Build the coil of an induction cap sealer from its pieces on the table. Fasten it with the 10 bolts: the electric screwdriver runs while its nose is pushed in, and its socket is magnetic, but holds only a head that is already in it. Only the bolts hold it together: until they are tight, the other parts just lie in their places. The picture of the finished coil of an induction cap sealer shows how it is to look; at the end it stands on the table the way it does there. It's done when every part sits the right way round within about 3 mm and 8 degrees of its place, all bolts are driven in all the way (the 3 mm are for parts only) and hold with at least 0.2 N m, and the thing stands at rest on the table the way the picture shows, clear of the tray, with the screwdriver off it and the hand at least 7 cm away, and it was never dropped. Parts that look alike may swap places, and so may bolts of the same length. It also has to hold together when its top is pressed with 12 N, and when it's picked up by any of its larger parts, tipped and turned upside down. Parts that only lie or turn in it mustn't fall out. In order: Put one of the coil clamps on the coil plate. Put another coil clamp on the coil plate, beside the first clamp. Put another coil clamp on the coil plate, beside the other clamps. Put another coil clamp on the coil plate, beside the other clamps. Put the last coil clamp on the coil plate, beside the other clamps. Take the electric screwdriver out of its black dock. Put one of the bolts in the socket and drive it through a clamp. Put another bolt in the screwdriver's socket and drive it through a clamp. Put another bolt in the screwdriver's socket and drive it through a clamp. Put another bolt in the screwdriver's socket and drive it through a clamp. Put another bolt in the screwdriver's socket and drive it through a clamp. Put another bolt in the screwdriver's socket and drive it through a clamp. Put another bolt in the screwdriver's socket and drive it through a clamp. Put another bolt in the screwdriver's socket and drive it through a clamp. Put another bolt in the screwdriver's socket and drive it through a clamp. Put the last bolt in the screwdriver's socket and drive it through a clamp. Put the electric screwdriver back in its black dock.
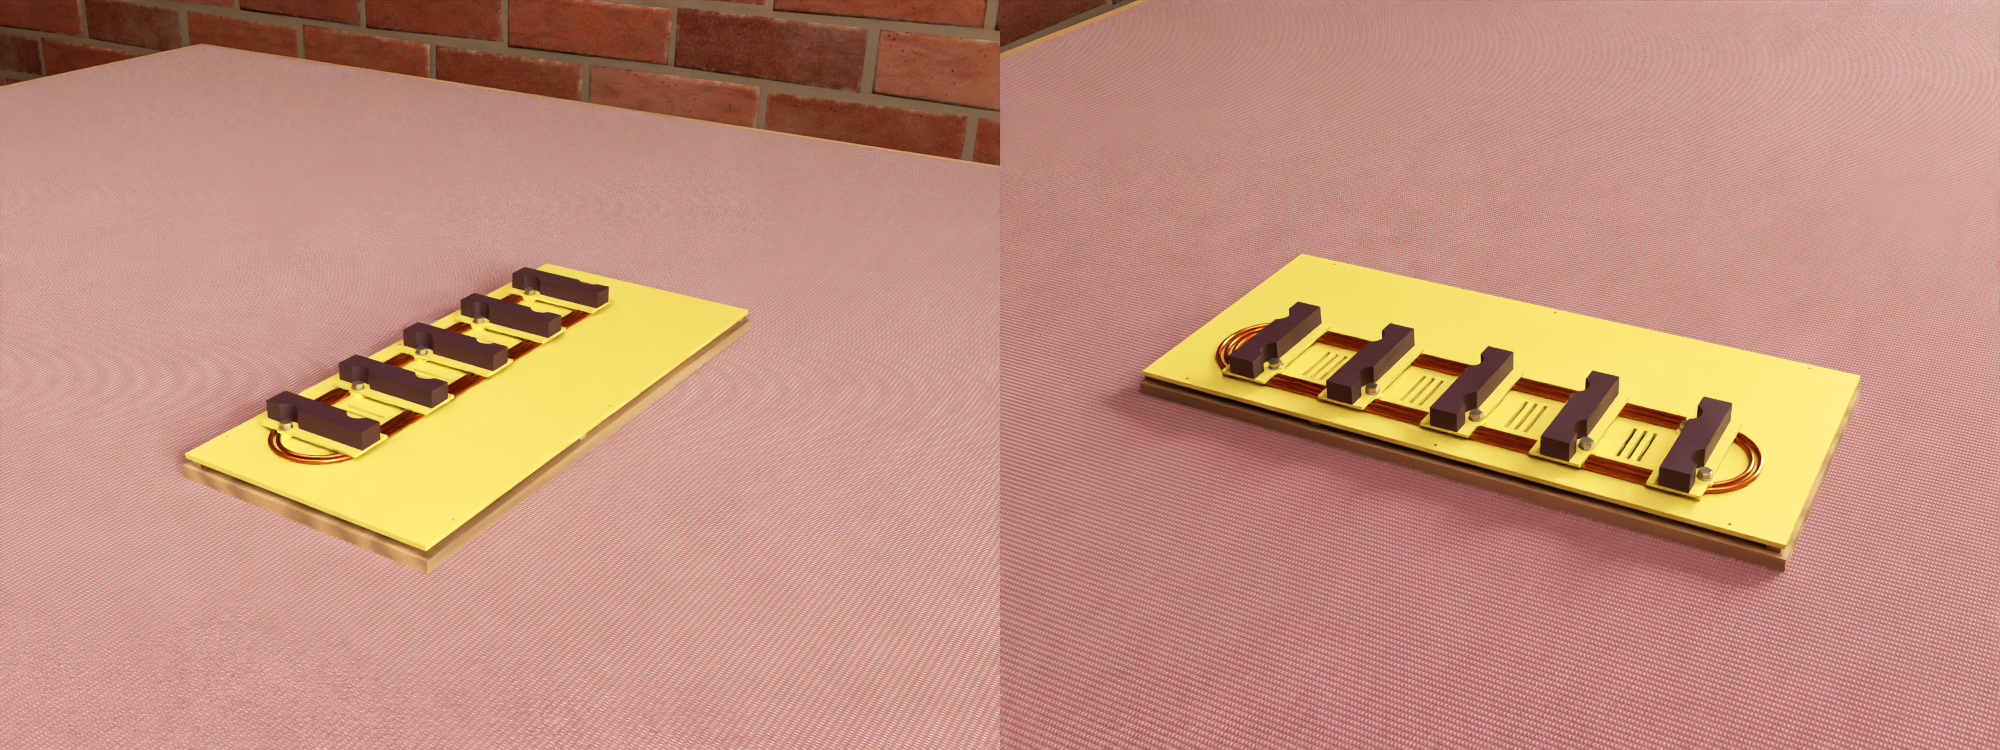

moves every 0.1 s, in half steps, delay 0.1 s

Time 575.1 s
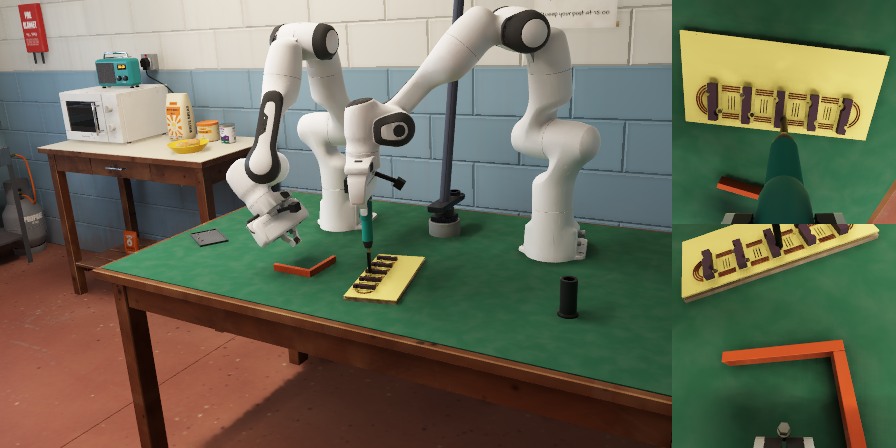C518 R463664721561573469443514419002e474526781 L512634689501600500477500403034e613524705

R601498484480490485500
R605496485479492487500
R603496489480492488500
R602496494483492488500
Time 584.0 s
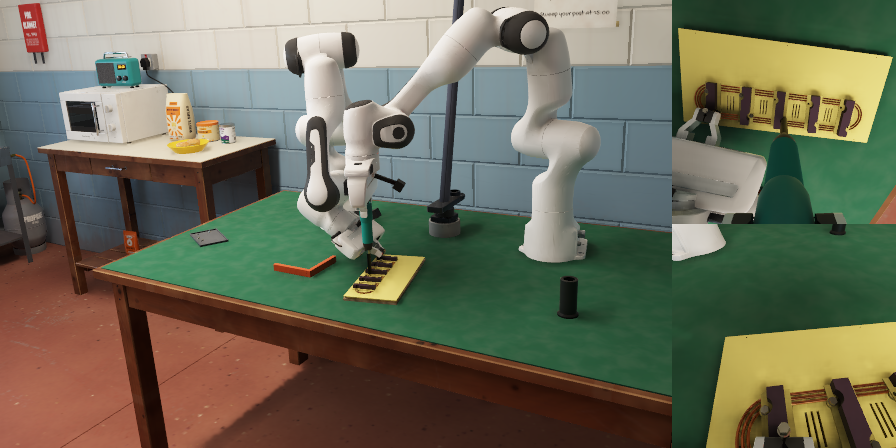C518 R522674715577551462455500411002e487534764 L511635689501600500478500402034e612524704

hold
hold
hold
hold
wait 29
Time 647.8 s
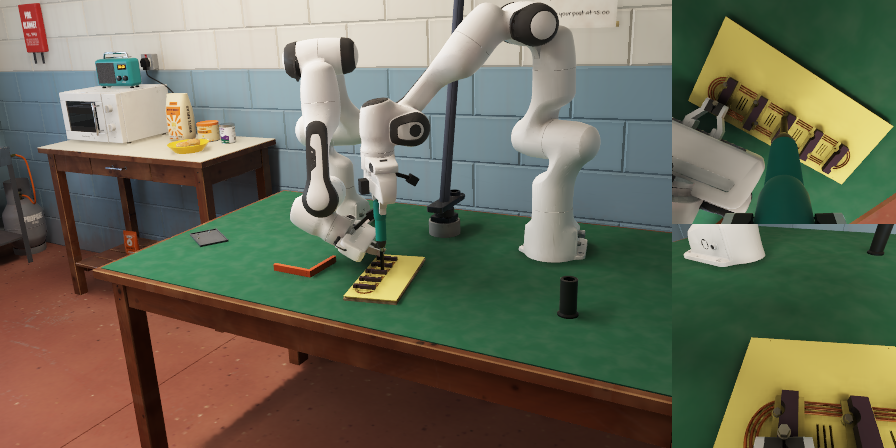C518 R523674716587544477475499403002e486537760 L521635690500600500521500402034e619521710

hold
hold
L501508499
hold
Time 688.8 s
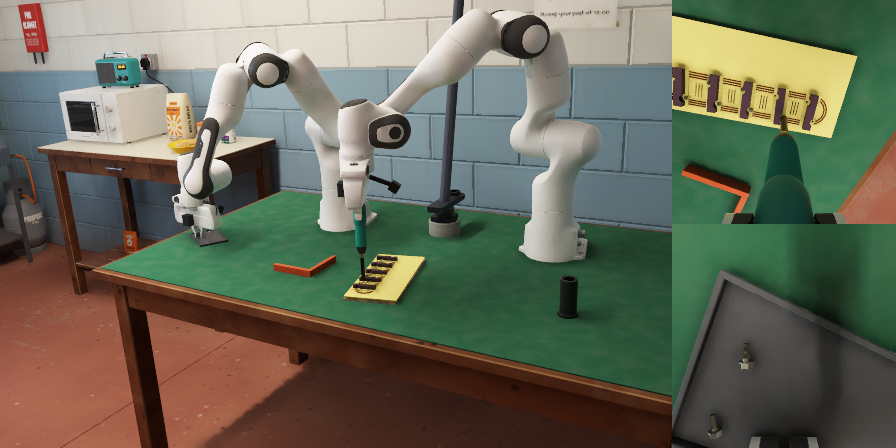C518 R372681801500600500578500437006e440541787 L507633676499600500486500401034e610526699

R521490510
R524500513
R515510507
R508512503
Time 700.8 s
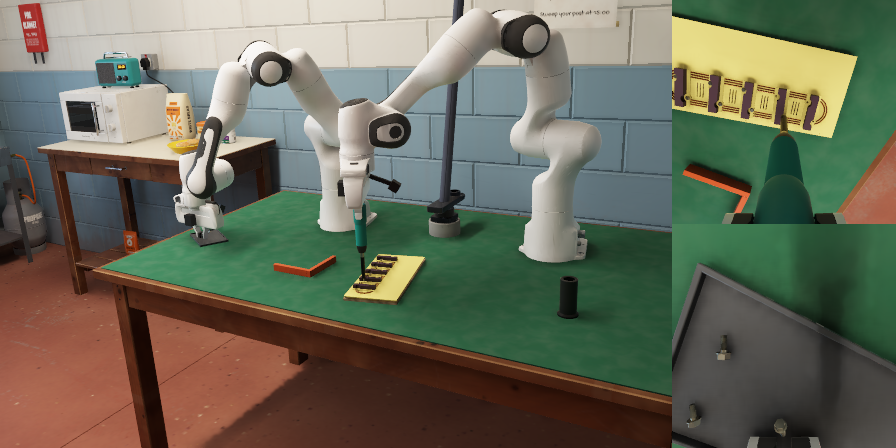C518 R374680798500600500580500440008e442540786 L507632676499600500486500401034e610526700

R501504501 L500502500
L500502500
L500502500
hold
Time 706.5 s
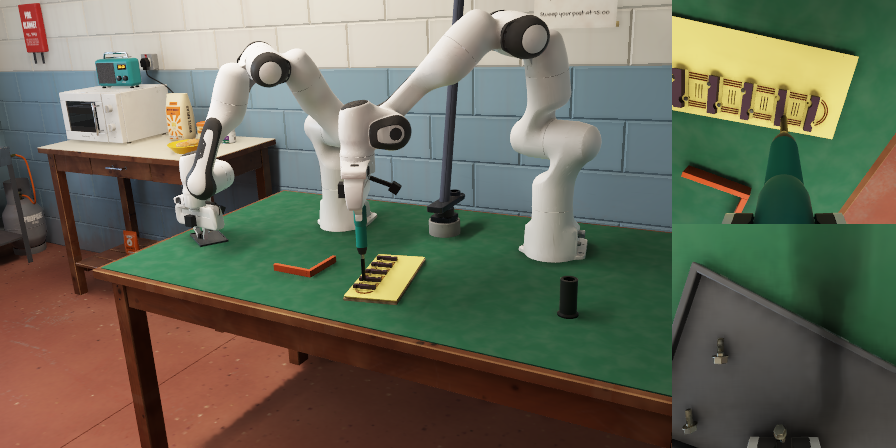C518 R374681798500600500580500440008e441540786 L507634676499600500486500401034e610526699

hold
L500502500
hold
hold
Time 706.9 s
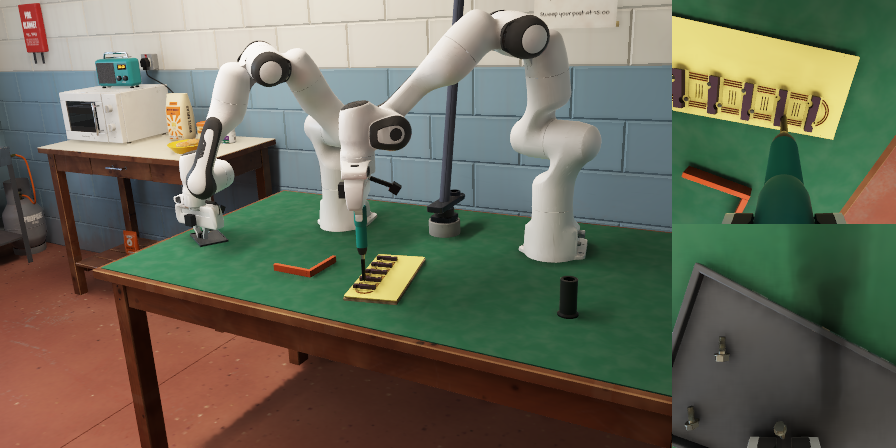C518 R374681798500600500580500440008e442540786 L507634676499600500486500401034e610526699

hold
L501500499
hold
hold
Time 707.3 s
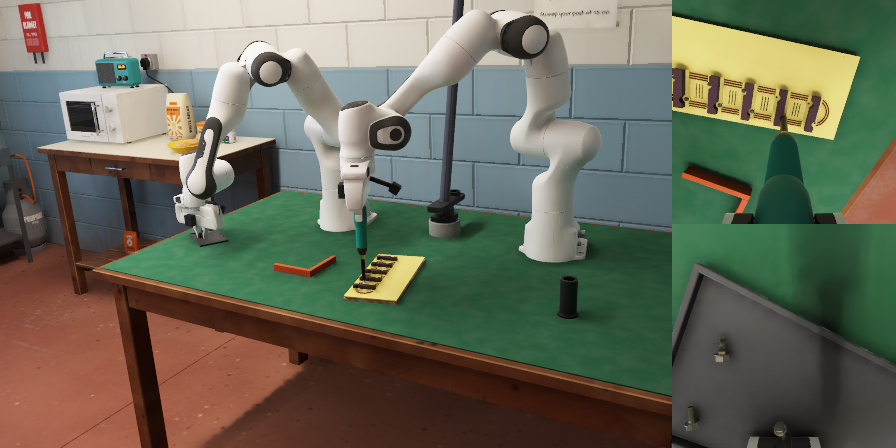C518 R374681798500600500580500440008e442540786 L507634676499600500486500401034e610526699

hold
L500500500
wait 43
R500502500
hold
hold
hold
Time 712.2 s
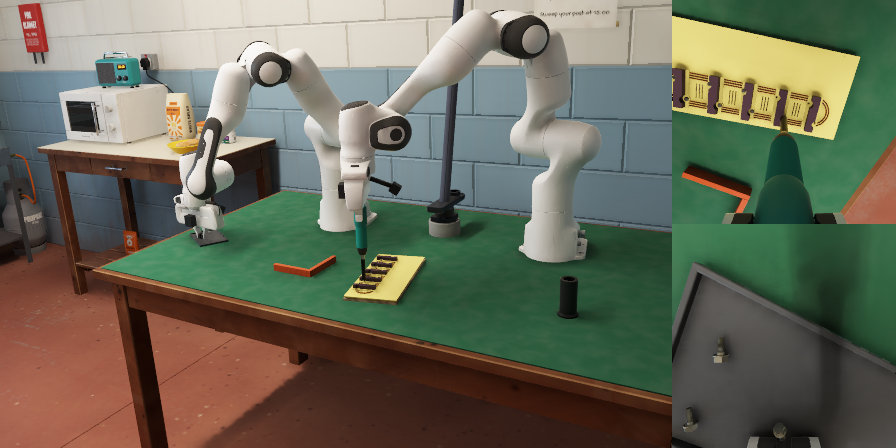C518 R374681798500600500580500440008e442540786 L507634676499600500486500401034e610526699

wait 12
R500500500500500500492
hold
hold
hold
hold
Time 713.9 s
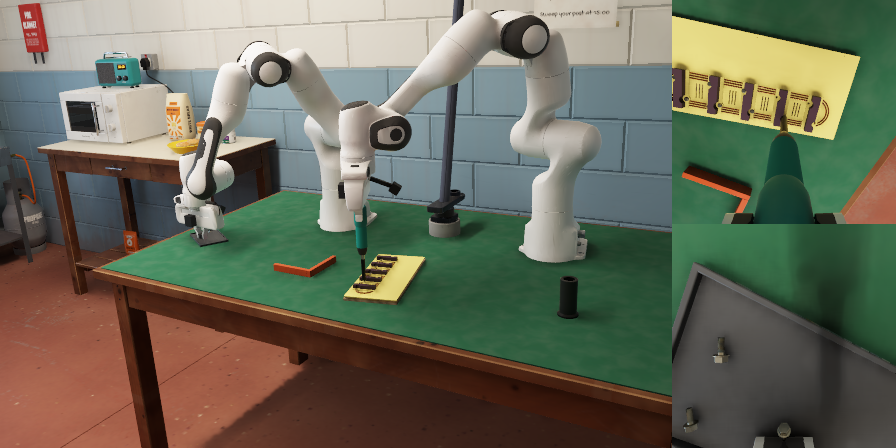C518 R374681798500600500580500440002e442540786 L507634676499600500486500401034e610526699

hold
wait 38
R500484500
R500462500
R513448490
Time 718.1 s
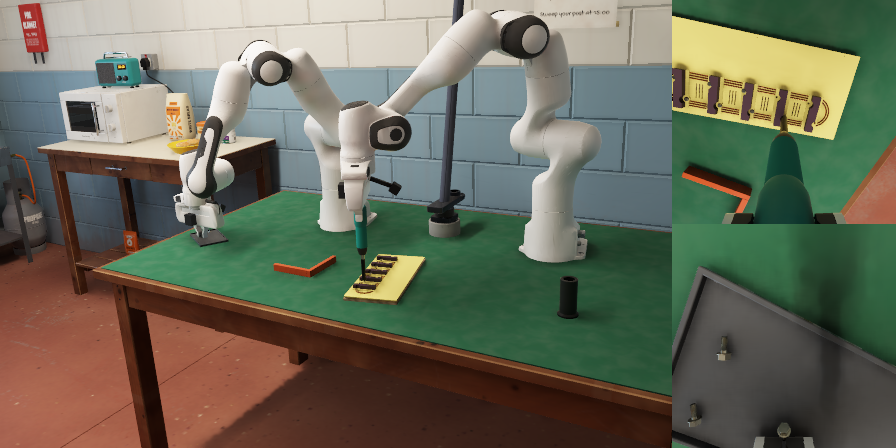C518 R374679798500600500580500440002e442540786 L507634676499600500486500401034e610526699

R534448478
R556462463500504497500
R575484451499508493500
R585498441497510489500
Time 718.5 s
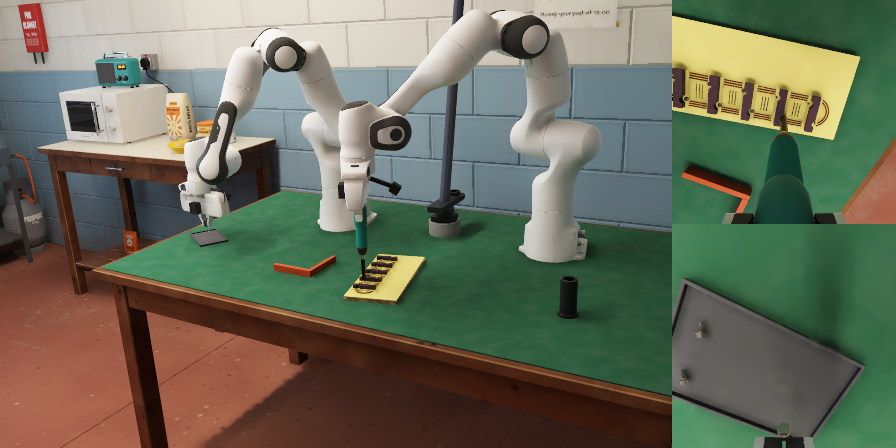C518 R381670794500600499579499439002e453531789 L507634676499600500486500401034e610526699

R585498438496514484500
R585496438496520479500
R587496441496524476500
R589496442498524474500
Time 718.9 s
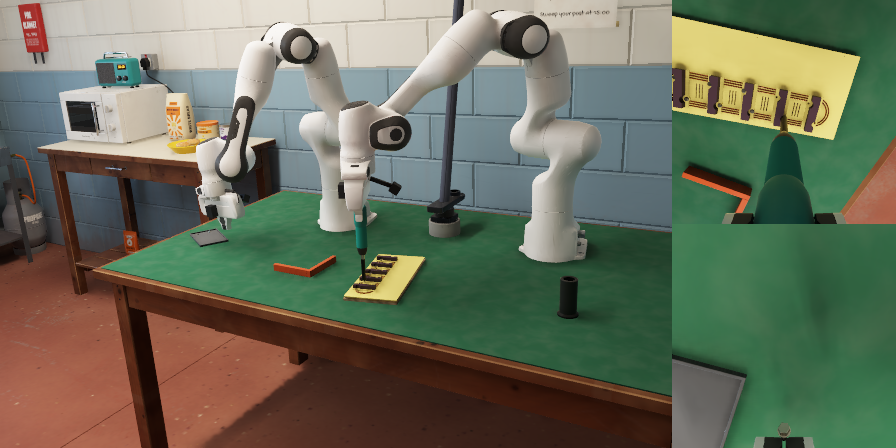C518 R402669779513599496569488428002e462526790 L507634676499600500486500401034e610526699

R592494442498524474500
R595492440499526473500
R595492437499526473500
R590492435501524472500
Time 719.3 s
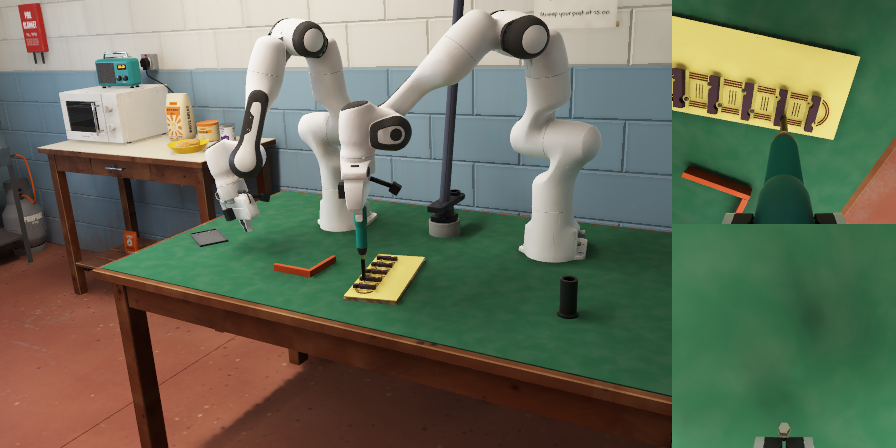C518 R421668767529595491550477417002e468523793 L507634676499600500486500401034e610526699

R589492437502524470500
R587492438502524470500
R589492439503524472500
R590496441505522470500
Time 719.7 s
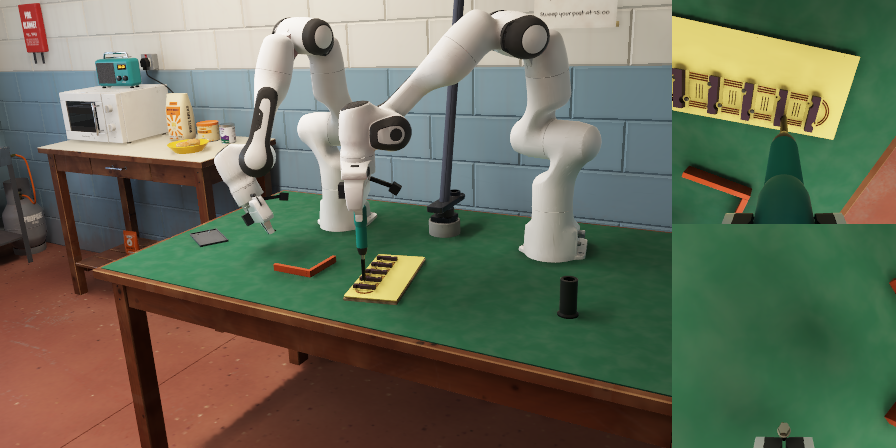C518 R441666754546588486528471409002e472522793 L507634676499600500486500401034e610526699

R592500440505522470500
R590498438506522469500
R589494437508520470500
R587492438508520470500
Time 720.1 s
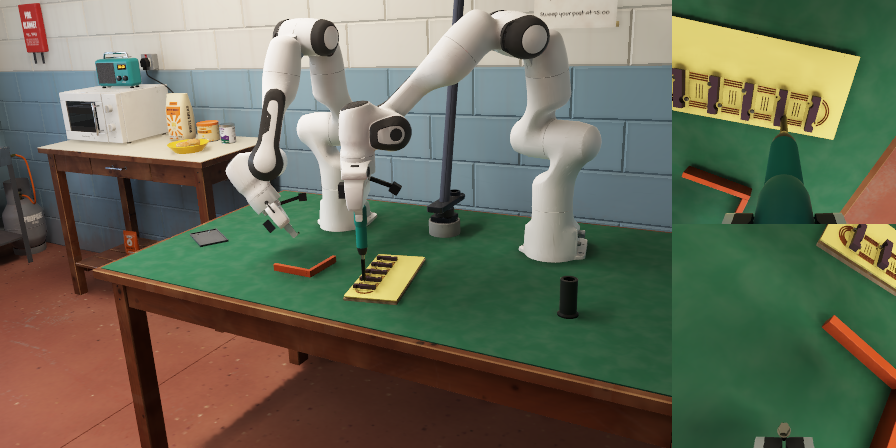C518 R458666742559579483509472404002e475523788 L507634676499600500486500401034e610526699

R587492441510520471500
R586490439510518471500
R587488438509518469500e518512464
R587490438511516468500 L500502500
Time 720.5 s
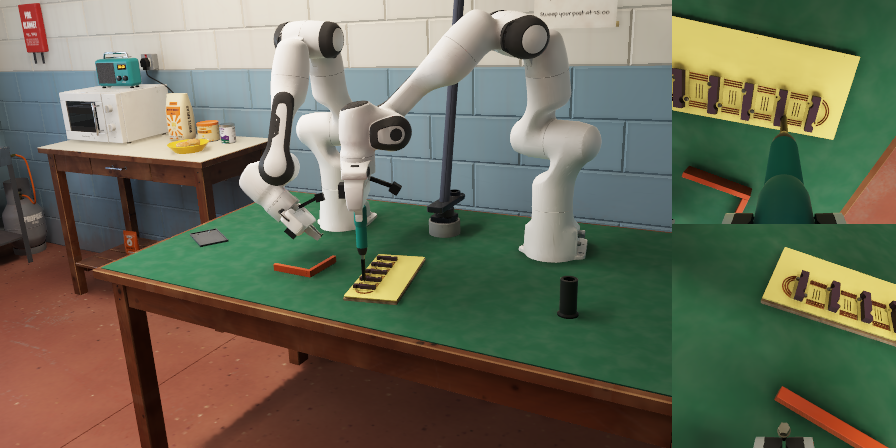C518 R479664728573565479488482402002e477525782 L507634676499600500486500401034e610526699

R589492439512516469500 L499504499500500500500
R590496441510514473500 L499506499
R590498444509510478500 L500508500
R587498444506508483500 L500508500
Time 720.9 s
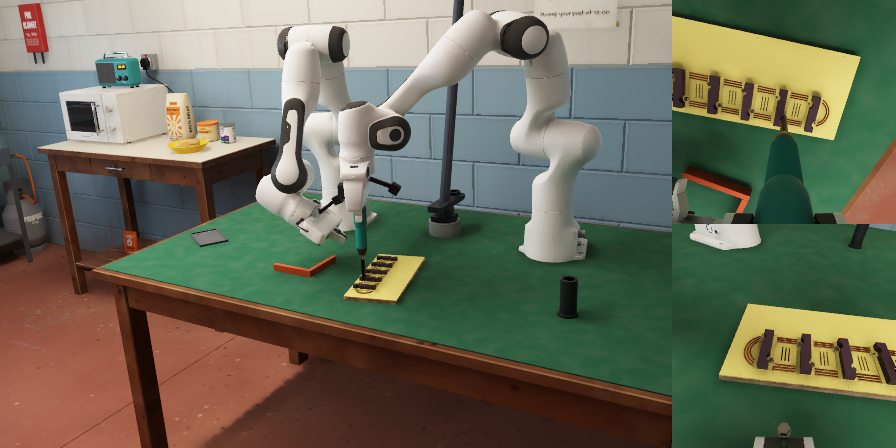C518 R498662715583551476475494403002e481528774 L507634676500600501486501401034e610526699

R583500442503506489500
R569514453502504493500
R549536470 L501508501
R526546484
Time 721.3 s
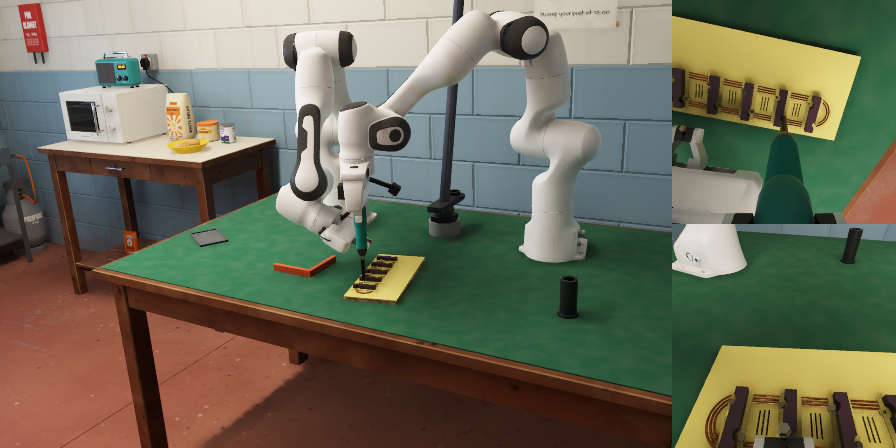C518 R515664705586545475472500404002e485532767 L507635676500600501486501401034e609527699

R509546492 L501506501
R500532494
R500518497 L500506500
R500508497 L499508501
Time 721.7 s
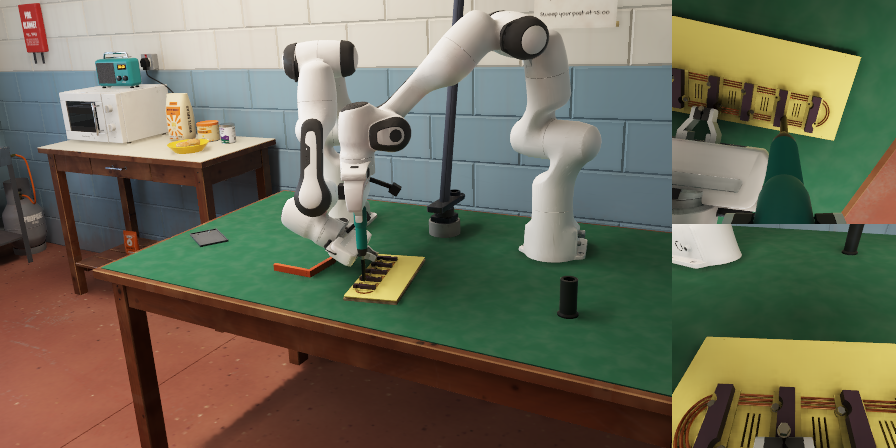C518 R517672704586545474471500404002e486539759 L507635676499600500486500401034e610526699

R500508500
hold
R499504501
L500508500
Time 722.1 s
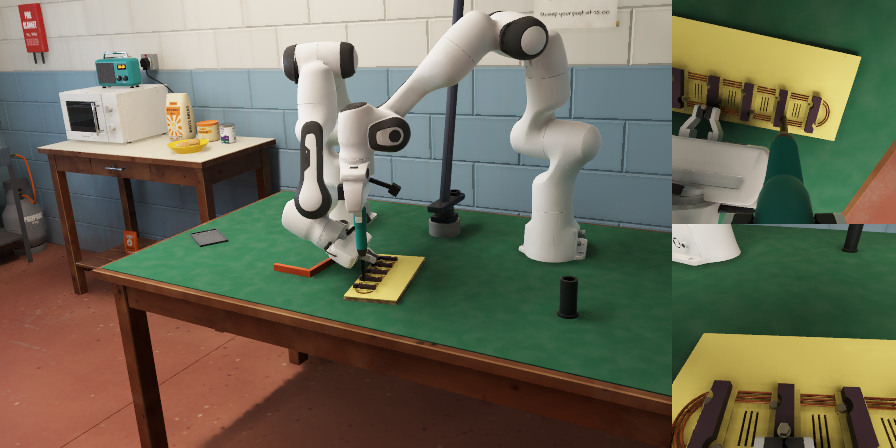C518 R517674703585545474471499404002e485540758 L507635676500600500486500401034e609527699

L501508499
hold
hold
L500508500
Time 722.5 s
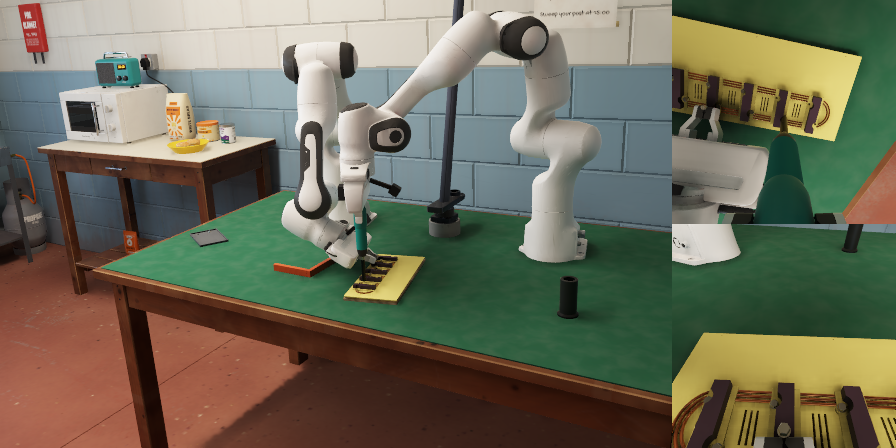C518 R517674704585545474471499404002e485540758 L507635676500600501486501401034e609527699

L500508500
hold
hold
L501508501
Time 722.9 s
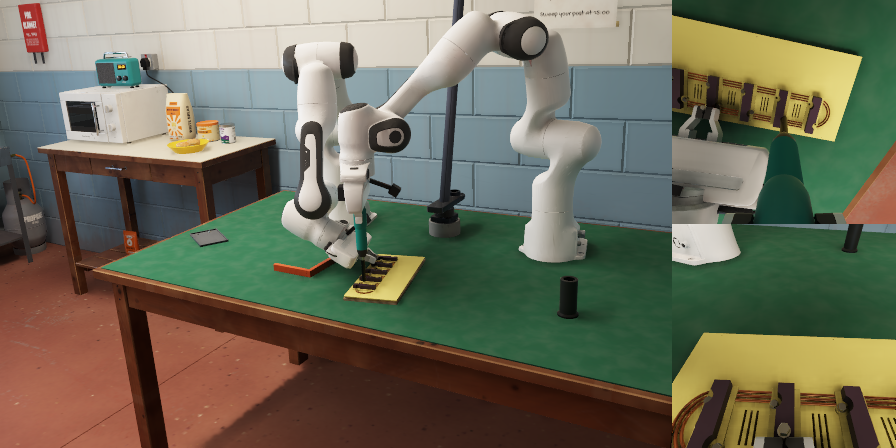C518 R517674704585545474471499404002e485540758 L507635676500600501486501401034e609527699

hold
hold
hold
hold
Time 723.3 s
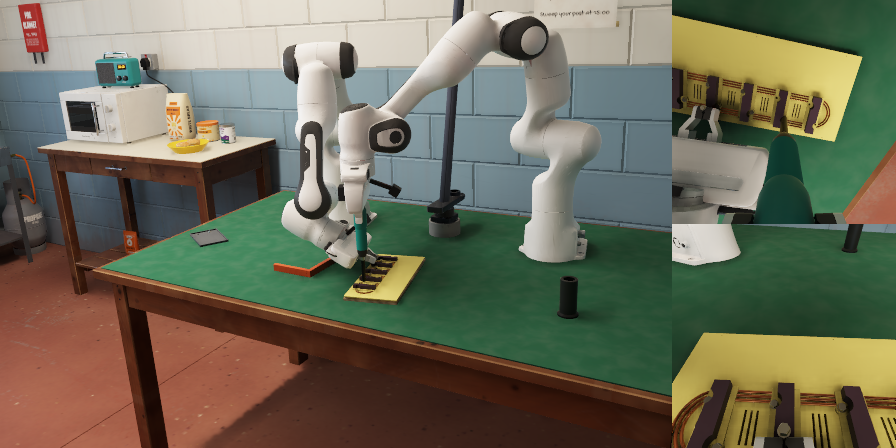C518 R517674704585545474471499404002e485540758 L507635676500600500486500401034e609527699

L501510501
L500508500
hold
hold
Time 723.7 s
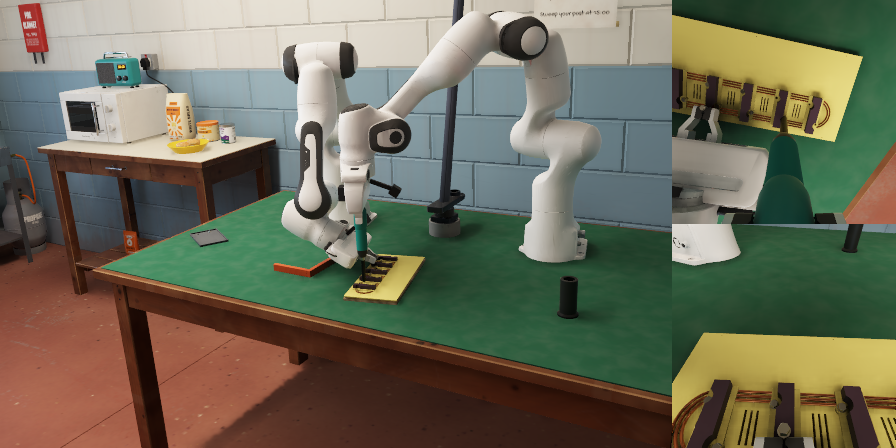C518 R517674704585545474471499404002e485540758 L507636676500600500486500401034e609527699

hold
hold
hold
hold
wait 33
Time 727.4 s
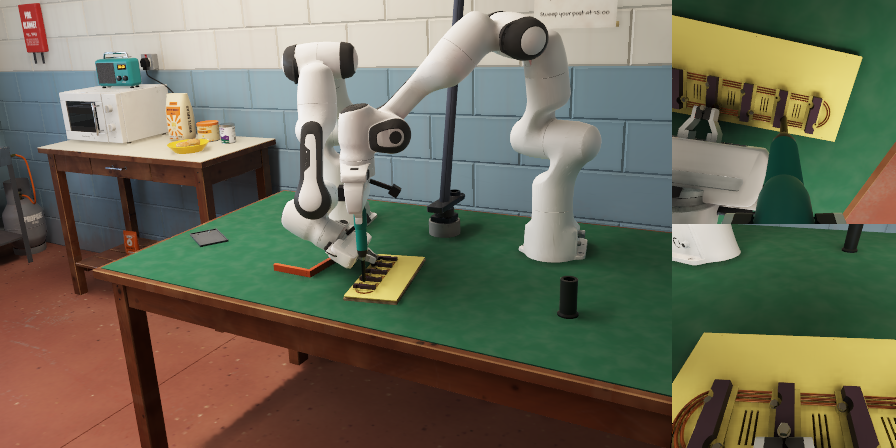C518 R517674704585545474471499404002e485540758 L507636676500600500486500401034e609527699

hold
L501506501
L501494501
L500478503
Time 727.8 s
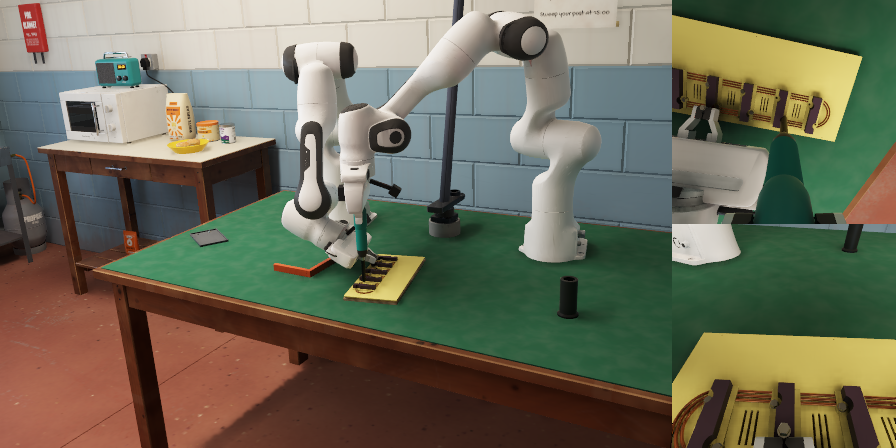C518 R517674704585545474471499404002e485540758 L507636676499600500486500401034e609527699

L500460506500498500500
L500442511500496500500
L503442514500488500500
R500498500 L505454514500480500500
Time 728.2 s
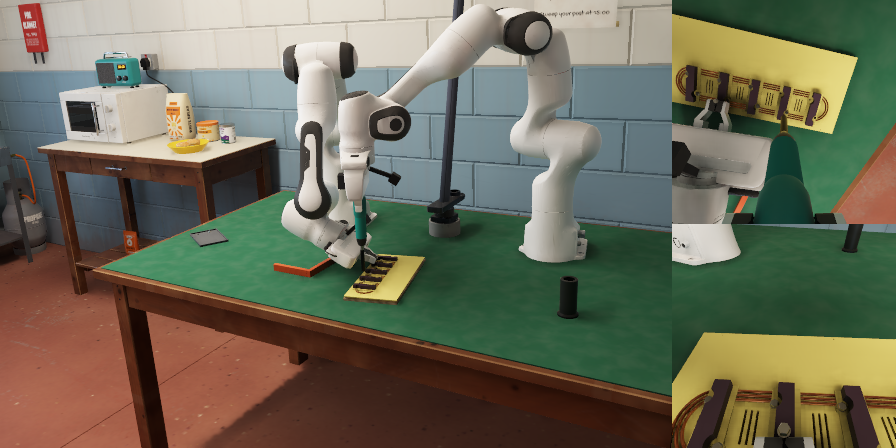C518 R517674704586545474471499404002e485540758 L508627678499600500488500401034e612525702

R500482500 L505458517500474500500
R499462496 L504458521500472500500
R492454480499502496500 L505458523500472500500
R485458462496504490500 L505460520500474500500
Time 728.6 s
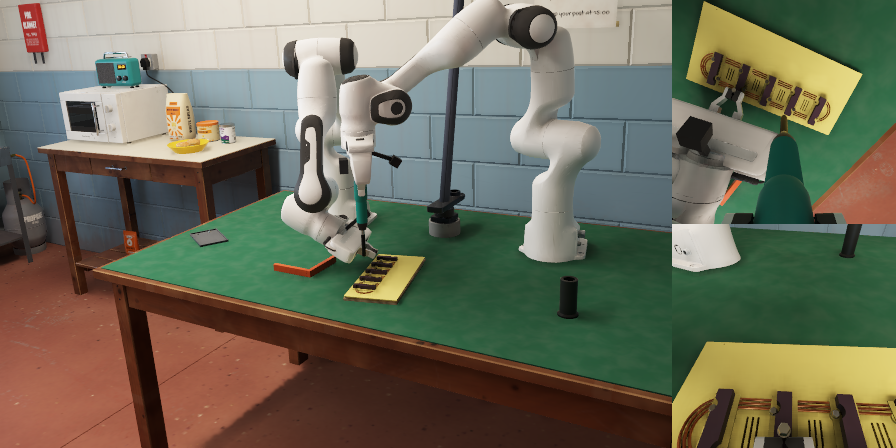C518 R517668703585545473471499404002e486537761 L509618682499600500508500400034e617522707

R474472444493508481500 L504466516500478500500
R469488436491512476500 L501472516500482500500
R471498444492510477500 L501486513501488499500
R480498459495508486500 L501496510500492500500
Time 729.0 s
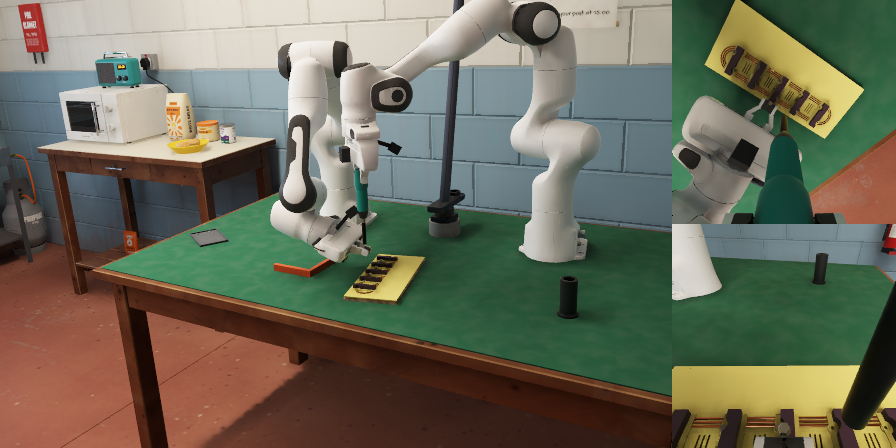C518 R512664693588534467466499406002e482539759 L510612685499600500523500403034e621521710

R489498477 L501510507
R496498493499502499500 L500518506
L500516503
R500500500
